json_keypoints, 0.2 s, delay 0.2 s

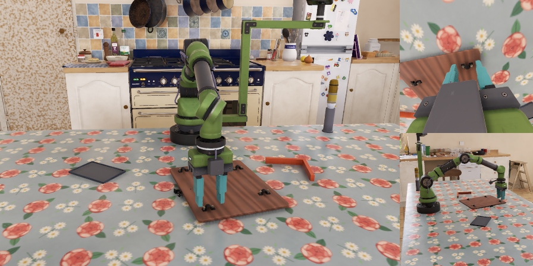R 570 8 44, 2 0 -100, 22 -98 0, 44. Camera 1259 -83 433, -95 9 -31, 9 100 1
{"arm": {"points": [566.8, 7.6, 164.4, 562.9, 39.0, 44.3, 576.6, -23.3, 44.5]}}

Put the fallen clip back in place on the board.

{"arm": {"points": [556.9, -8.0, 174.0, 547.1, 21.1, 53.7, 560.8, -41.2, 54.4]}}
